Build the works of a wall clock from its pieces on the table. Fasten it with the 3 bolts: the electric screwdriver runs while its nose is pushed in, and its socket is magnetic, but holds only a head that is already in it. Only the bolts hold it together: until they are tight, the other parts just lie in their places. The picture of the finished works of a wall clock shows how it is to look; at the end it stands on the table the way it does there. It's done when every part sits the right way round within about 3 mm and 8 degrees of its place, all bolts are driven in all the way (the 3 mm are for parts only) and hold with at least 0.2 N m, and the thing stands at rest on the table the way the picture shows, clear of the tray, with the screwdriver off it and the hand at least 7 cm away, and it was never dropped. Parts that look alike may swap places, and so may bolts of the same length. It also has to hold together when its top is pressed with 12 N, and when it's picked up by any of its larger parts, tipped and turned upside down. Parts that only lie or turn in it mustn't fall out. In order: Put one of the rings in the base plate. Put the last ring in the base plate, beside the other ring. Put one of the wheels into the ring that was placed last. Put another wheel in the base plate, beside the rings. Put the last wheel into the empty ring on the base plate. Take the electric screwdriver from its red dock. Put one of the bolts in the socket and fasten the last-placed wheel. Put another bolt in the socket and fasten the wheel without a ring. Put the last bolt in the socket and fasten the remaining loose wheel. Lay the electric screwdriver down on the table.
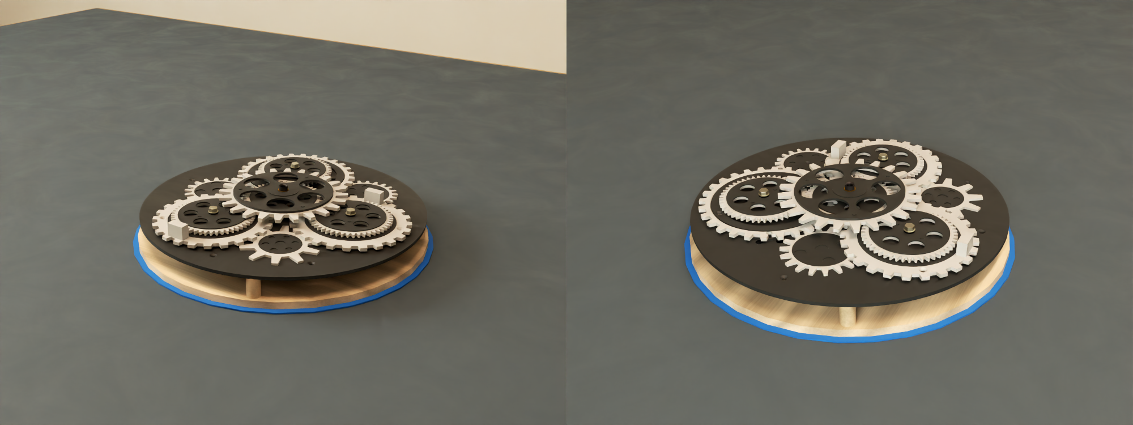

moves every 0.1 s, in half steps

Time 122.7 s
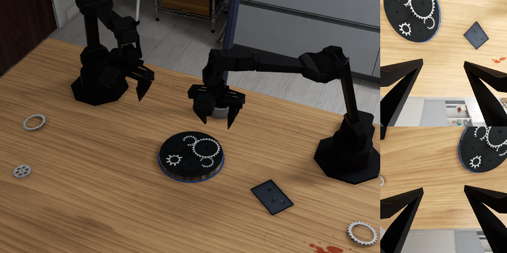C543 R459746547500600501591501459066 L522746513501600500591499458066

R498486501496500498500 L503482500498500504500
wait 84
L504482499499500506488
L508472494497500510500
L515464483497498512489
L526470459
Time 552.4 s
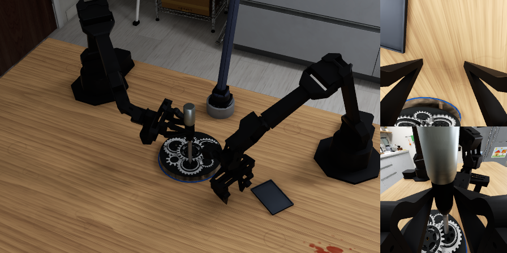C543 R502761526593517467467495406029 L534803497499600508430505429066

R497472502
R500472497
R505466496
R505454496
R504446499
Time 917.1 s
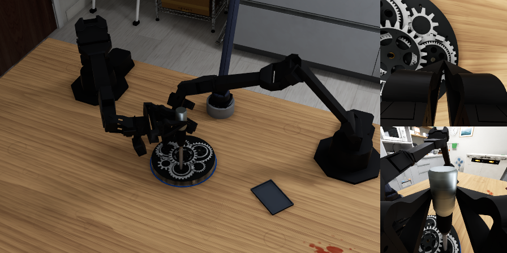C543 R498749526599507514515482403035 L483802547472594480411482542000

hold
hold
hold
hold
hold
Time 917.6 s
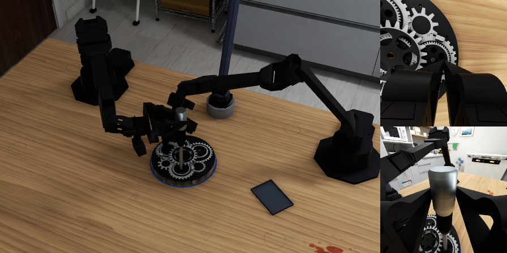C543 R497749526599507514515482403035 L483802547472594480411482542000

hold
hold
hold
hold
hold
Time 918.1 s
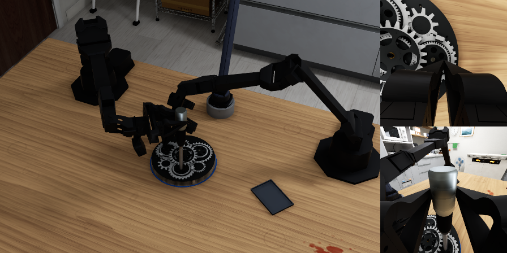C543 R497749526599507514515483403035 L483802547472594480411482542000

hold
hold
hold
hold
hold
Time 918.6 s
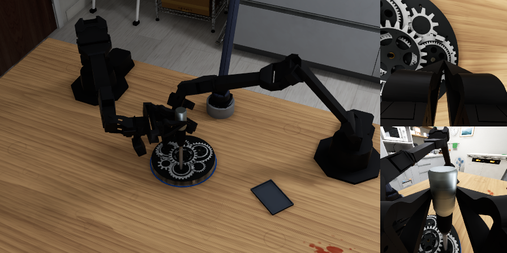C543 R497749526599507514515483403034 L483802547472594480411482542000

hold
hold
hold
hold
hold
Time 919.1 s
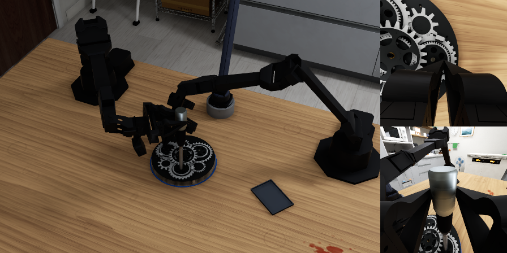C543 R497749526599507514515483403034 L483802547472594480411482542000

hold
hold
hold
hold
hold
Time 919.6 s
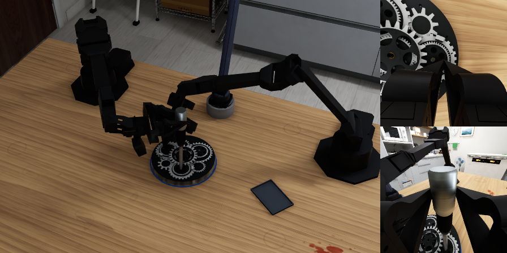C543 R497749526599507514515483403034 L483802547472594480411482542000

hold
hold
hold
hold
hold
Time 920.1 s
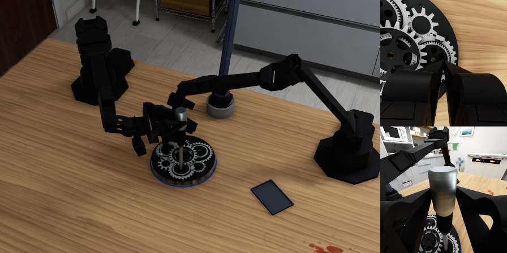C543 R497749526599507514515483403034 L483802547472594480411482542000

hold
hold
hold
hold
hold
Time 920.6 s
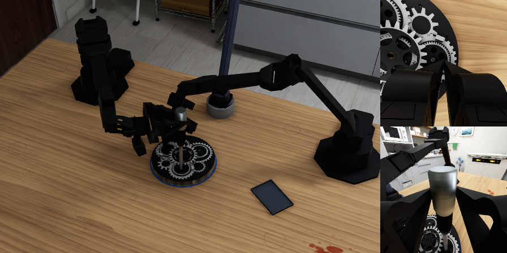C543 R497749526599507515515483403034 L483802547472594480411482542000

hold
hold
hold
hold
hold
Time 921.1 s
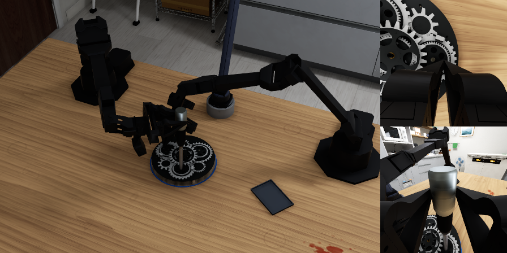C543 R497749526599507515516483403034 L483802547472594480411482542000

hold
hold
hold
hold
hold
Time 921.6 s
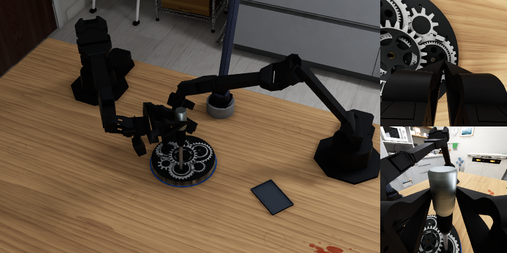C543 R497749526599507515516483403034 L483802547472594480411482542000

hold
hold
hold
R501476502493500495526
hold
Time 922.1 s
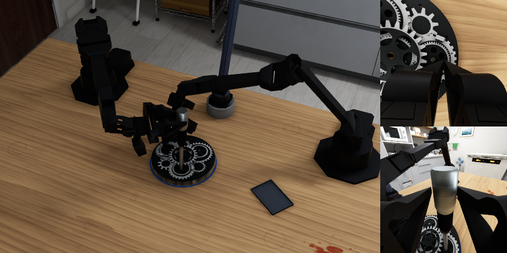C543 R497749525599507514515483403043 L483802547472594480411482542000

hold
hold
hold
hold
hold
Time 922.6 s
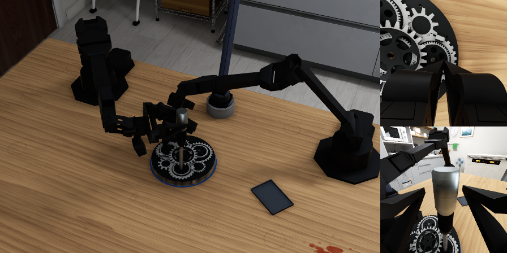C543 R497749525599506514515483403060 L483802547472594480411482542000

hold
hold
hold
hold
hold
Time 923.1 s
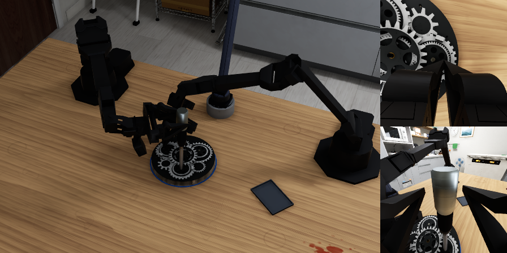C543 R497749525599506514515483403060 L483802547472594480411482542000

hold
hold
hold
hold
hold
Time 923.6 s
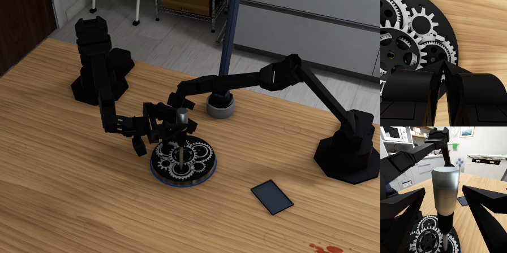C543 R497749525599506514515483403060 L483802547472594480411482542000

hold
hold
hold
hold
hold
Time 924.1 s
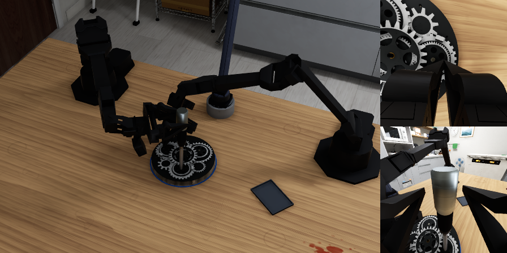C543 R497749525599506514515483403060 L483802547472594480411482542000

hold
hold
hold
hold
hold
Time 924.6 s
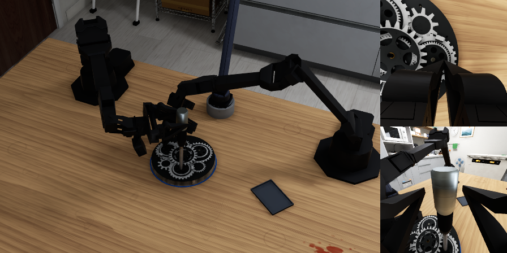C543 R497749525599506514515483403060 L483802547472594480411482542000

hold
hold
hold
hold
hold
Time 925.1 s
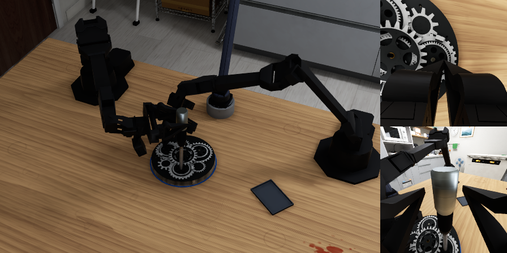C543 R497749525599506514515483403060 L483802547472594480411482542000

hold
hold
hold
hold
hold
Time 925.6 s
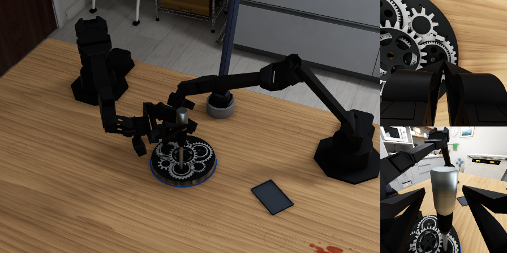C543 R497749525599506514515483403060 L483802547472594480411482542000

hold
hold
hold
hold
hold
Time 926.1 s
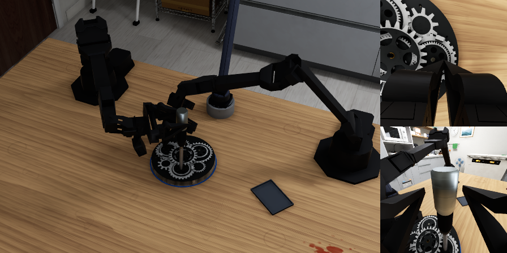C543 R497749525599506514515483403060 L483802547472594480411482542000

hold
hold
hold
hold
hold
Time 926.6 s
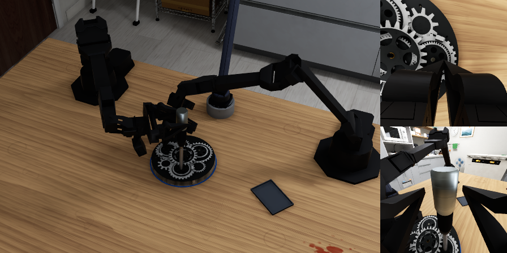C543 R497749525599506514515483403060 L483802547472594480411482542000

hold
hold
hold
hold
hold
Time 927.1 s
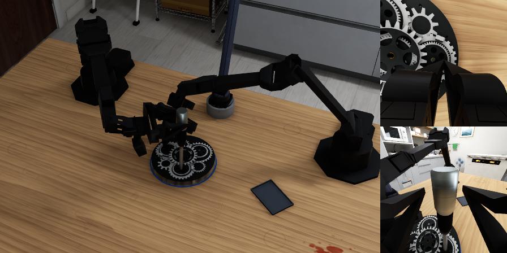C543 R497749525599506514515483403060 L483802547472594480411482542000

hold
hold
hold
hold
hold
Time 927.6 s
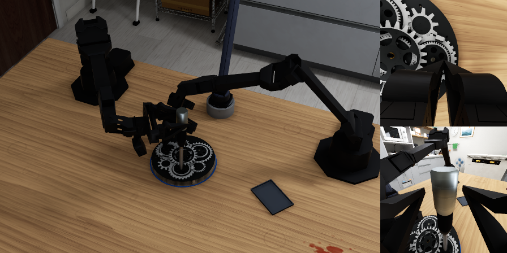C543 R497749525599506514515483403060 L483802547472594480411482542000

hold
hold
hold
hold
hold
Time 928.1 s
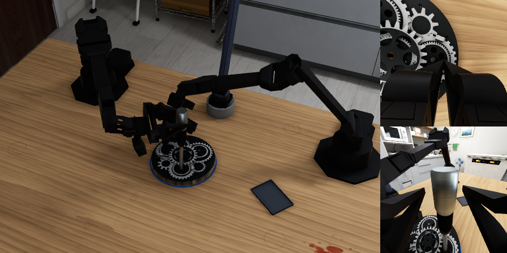C543 R497749525599506514515483403060 L483802547472594480411482542000

hold
hold
hold
hold
hold
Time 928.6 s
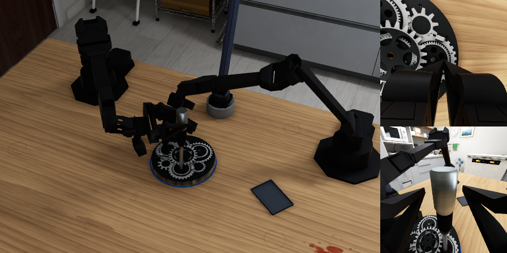C543 R497749525599506514515483403060 L483802547472594480411482542000

hold
hold
hold
hold
hold
